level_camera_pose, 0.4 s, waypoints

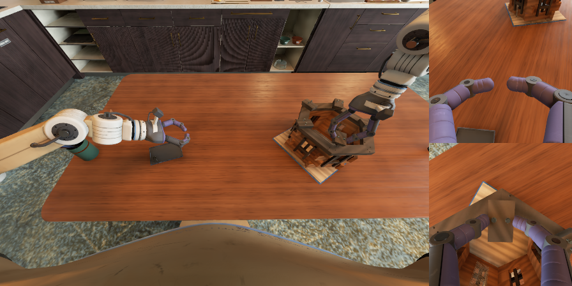R 427 383 290, -13 97 -22, -87 0 48, 27, tips 0 -21 145, 0 22 146. L -97 408 329, 79 50 36, 41 0 -91, 15, tips 0 16 130, 0 -16 130. Base. Head 0 55. Camera 588, 0 82 57, 100 0 0
R607596322487597478413500548027t500500500i500500500 L476602332579550536541500409015t500500500i500500500 B500500500 E500500

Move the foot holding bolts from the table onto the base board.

R604599318487597477413500549012t500525488i500464481 L476602332579550536541500409014
